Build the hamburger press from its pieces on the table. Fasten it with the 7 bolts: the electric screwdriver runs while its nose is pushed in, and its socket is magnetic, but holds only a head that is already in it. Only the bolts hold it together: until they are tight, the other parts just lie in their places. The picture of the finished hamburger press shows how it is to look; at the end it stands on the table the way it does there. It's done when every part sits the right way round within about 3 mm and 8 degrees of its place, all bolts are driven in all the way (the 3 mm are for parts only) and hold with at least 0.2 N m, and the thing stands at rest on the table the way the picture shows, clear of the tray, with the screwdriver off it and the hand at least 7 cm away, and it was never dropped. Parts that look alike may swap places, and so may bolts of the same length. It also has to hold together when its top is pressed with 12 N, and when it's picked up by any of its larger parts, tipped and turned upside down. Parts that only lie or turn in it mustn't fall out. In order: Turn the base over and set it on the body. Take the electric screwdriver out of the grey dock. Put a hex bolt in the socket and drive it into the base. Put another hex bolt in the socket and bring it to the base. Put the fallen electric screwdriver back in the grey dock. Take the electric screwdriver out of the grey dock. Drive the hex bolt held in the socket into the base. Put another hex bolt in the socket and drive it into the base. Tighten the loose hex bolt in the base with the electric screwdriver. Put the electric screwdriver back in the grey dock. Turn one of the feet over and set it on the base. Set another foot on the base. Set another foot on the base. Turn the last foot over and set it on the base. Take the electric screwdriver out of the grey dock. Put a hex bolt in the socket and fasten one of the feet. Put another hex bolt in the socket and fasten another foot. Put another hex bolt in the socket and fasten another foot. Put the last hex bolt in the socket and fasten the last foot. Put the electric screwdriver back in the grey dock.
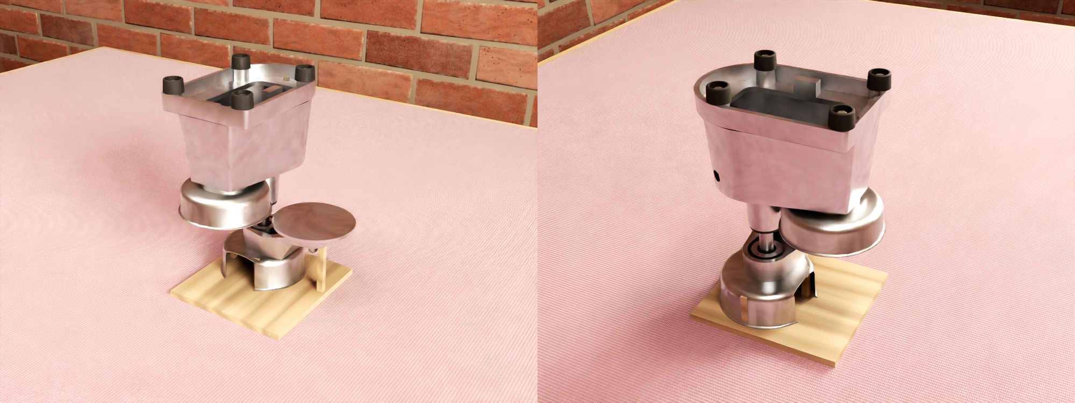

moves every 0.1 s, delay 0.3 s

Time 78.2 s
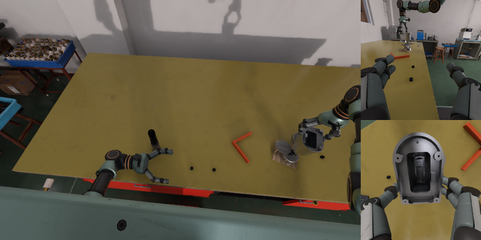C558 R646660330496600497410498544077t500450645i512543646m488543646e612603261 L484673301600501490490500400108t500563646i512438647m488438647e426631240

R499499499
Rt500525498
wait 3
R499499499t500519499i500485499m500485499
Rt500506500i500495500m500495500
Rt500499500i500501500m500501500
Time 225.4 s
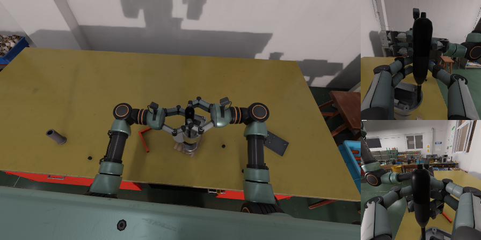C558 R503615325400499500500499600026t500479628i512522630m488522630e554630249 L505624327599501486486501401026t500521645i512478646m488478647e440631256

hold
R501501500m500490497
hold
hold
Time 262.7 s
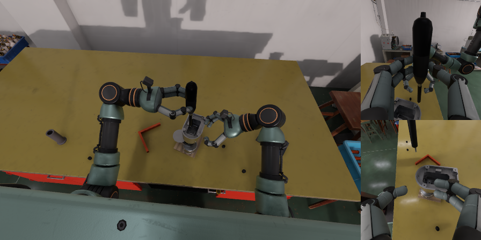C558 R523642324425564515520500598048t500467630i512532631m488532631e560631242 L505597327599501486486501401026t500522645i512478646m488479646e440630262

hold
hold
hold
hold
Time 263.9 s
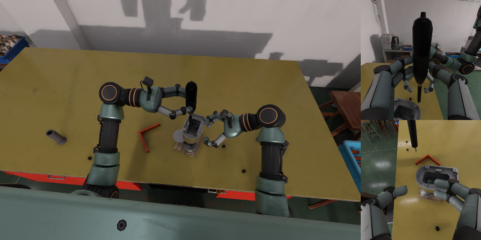C558 R523642324425564515520500598048t500467630i512532631m488532631e560631242 L505597327599501486486501401026t500522645i512478646m488479646e440630262

hold
hold
hold
hold
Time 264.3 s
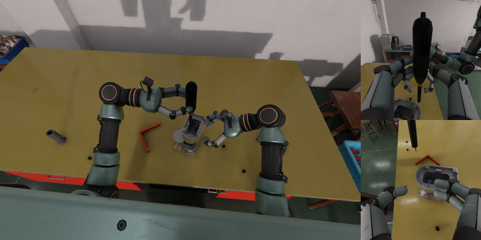C558 R523642324425564515520500598048t500467630i512532631m488532631e560631242 L505597327599501486486501401026t500522645i512478646m488479646e440630262

hold
hold
hold
hold
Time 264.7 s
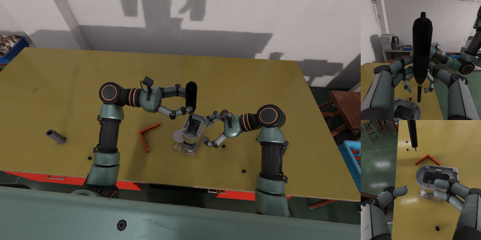C558 R523642324425564515520500598048t500467630i512532631m488532631e560631242 L505597327599501486486501401026t500522645i512478646m488479646e440630262

hold
hold
hold
Rt500497504i500504504m500504504
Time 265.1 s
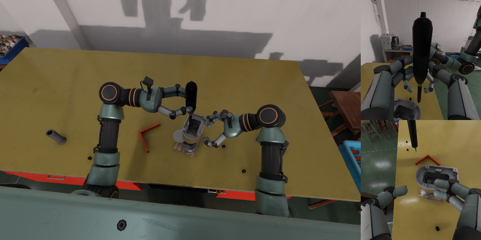C558 R523642324425564515520500598048t500467630i512532631m488532631e560631242 L505597327599501486486501401026t500522645i512478646m488479646e440630262

Rt500488512i500515512m500515512
Rt500475516i500530516m500530516
Rt500468512i500532512m500532512
Rt500471505i500526505m500526505
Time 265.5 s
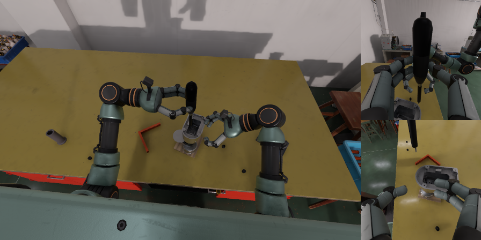C558 R523642324425564515520500598057t500463634i512537635m488537635e560631242 L505597327599501486486501401026t500522645i512478646m488479646e440630262

hold
Rt500491499i500506499m500506499
hold
Ri500501500
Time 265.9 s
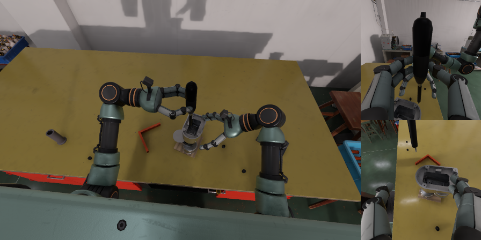C558 R523642324425564515520500598126t500428646i512572647m488572647e560631242 L505597327599501486486501401026t500522645i512478646m488479646e440630262

Ri500501500m500501500
Rt500504500i500497500m500497500
Rt500505502i500495502m500496502 L500501498
Rt500510504i500491503m500491503 L500504498
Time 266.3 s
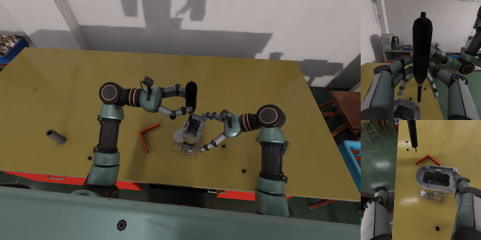C558 R523642324425564515520500598126t500425645i512574647m488574646e560631242 L505597327599501486486501401026t500522645i512478646m488479646e440630262

R499500499t500518505i500485504m500485504 L501509499
Rt500520504i500485503m500484503 L501514499500500501500
R499500498t500520502i500485502m500485502 L500518498
R498499498t500512500 L500521498501500501500
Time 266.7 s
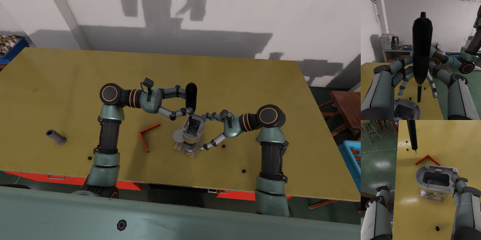C558 R523642324425564515520500598114t500435649i512565649m488565649e560631242 L505599327599501486486501401026t500522645i512478646m488479646e440630261

R498499499t500510499i500492500m500492500 L501521499501500501500
R498499500t500506498i500494499m500494499 L501522499
R498499500t500508497i500492498m500492498 L500519499500499502500
R498499499t500507496i500492497m500492497 L500517499
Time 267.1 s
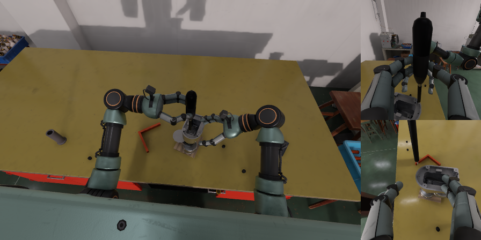C558 R522642324424564515520500598079t500454651i512551651m488551651e559631241 L505608327599502486486502401026t500522645i512478646m488479646e440631259

R498499499t500511496i500489497m500489497 L500512499
R498501499t500512495i500487496m500487496 L499507499
R496503500t500522492i500477494m500477494 L499502499
R494505500t500523492i500476494m500476494
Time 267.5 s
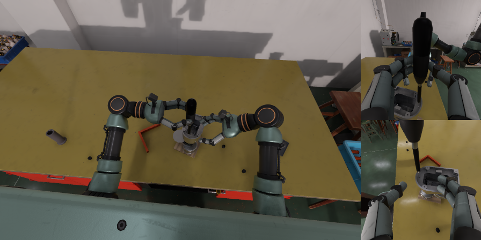C558 R522642324425564515520500598059t500464647i512540648m488540648e558631242 L505616327599504487487501401026t500522645i512478646m488479646e440631257

R493507501t500520493i500480495m500480495
R493508501t500514496i500486497m500486497
R494507500t500510498i500489498m500489498
R495505500t500507499i500491499m500491499
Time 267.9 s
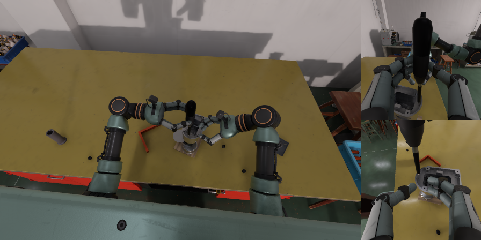C558 R520644325424564515520500598010t500489639i512515642m488516642e555631242 L505617327599504487487501401026t500522645i512478646m488479646e440631256

R497503499t500506499i500492499m500492499
Rt500506499i500493499m500493499
Rt500507498i500493498m500493498
Rt500508498i500492498m500492498
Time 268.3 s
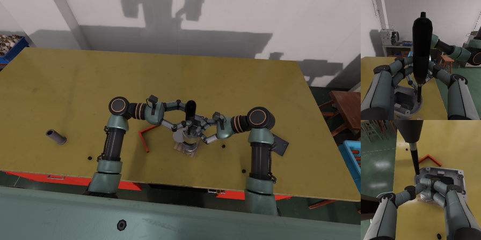C558 R518647325424564515520500598000t500497637i512506641m488506641e553631241 L505617327599504487487501401026t500522645i512478646m488479646e440631256

Rt500508497i500492497m500492497
Rt500509496i500491497m500491497
Rt500510495i500490496m500490496
hold
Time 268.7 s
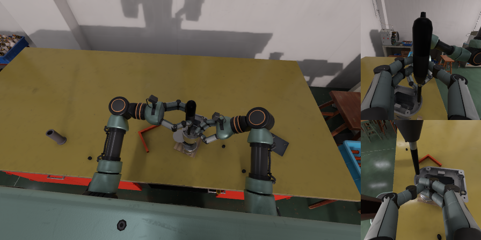C558 R518647325424564515520500598000t500499639i512504642m488504642e553631241 L505617327599504487487501401026t500522645i512478646m488479646e440631256

Rt500510495i500490496m500490496 Li500520493
Ri500490496m500490496
Ri500489495m500489495
Rt500511494m500489495
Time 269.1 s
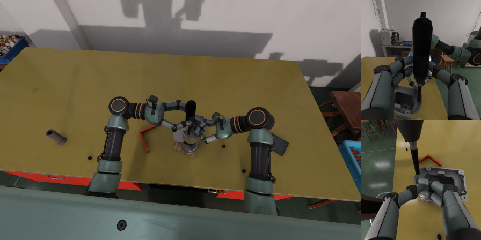C558 R518647325425564515520500598000t500499639i512503643m488503643e553631241 L505617327599504487487501401026t500522645i512478646m488479646e440631256

Ri500489495m500489495
Rt500512494
Ri500489495m500489495
Ri500488494m500488494
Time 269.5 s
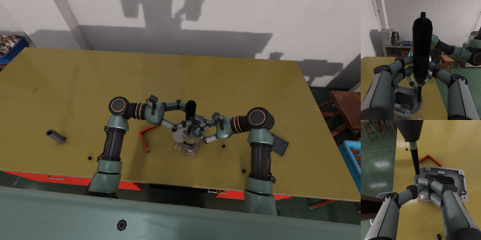C558 R518647325425564515520500598000t500499640i512503643m488503643e553631241 L505617327599504487487501401026t500522645i512478646m488479646e440631256

Rt500512493
Rt500513493
hold
hold
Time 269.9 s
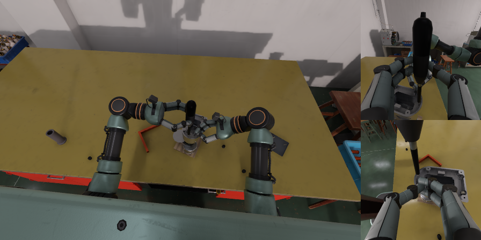C558 R518647325425564515520500598000t500499640i512503644m488503644e553631241 L505617327599504487487501401026t500522645i512478646m488479646e440631256

Ri500487494m500487494
hold
hold
Rt500513492
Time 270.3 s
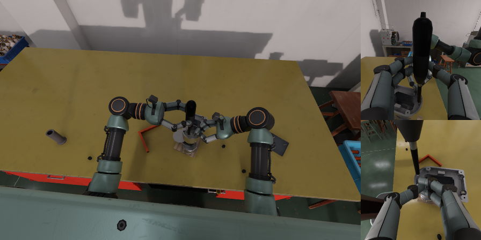C558 R518647325425564515520500598000t500500641i512503644m488503644e553631241 L505617327599504487487501401026t500522645i512478646m488479646e440631256

Ri500487493m500487493
hold
hold
hold
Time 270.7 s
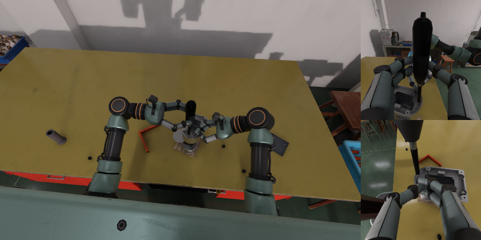C558 R518647325425564515520500598000t500500641i512502644m488502644e553631241 L505617327599504487487501401026t500522645i512478646m488479646e440631256

hold
hold
hold
hold
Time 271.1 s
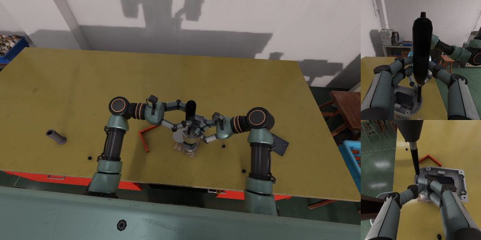C558 R518647325425564515520500598000t500500641i512502644m488502644e553631241 L505617327599504487487501401026t500522645i512478646m488479646e440631256

hold
hold
hold
hold
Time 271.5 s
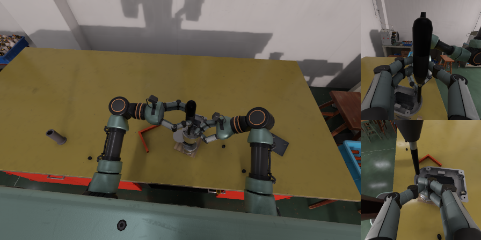C558 R518647325425564515520500598000t500500641i512502644m488502644e553631241 L505617327599504487487501401026t500522645i512478646m488479646e440631256

hold
hold
hold
Lt500476489
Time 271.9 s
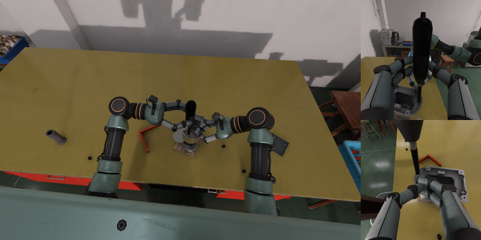C558 R518647325425564515520500598000t500500641i512502644m488502644e553631241 L505617327599504487487501401026t500522645i512478646m488479646e440631256

hold
hold
hold
hold
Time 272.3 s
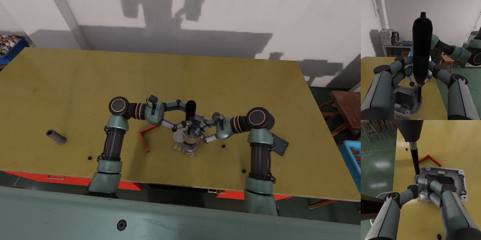C558 R518647325425564515520500598000t500500641i512502644m488502644e553631241 L505617327599504487487501401026t500521645i512478646m488478646e440631256

Lt500476490
hold
R499500500
R498501501
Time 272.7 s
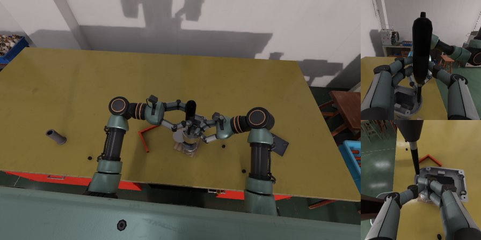C558 R518647325425564515520500598000t500500641i512502644m488502644e553631241 L505617327599504487487501401026t500521645i512478646m488478646e440631256

R498502501
R498503501
R498503501
R499502500
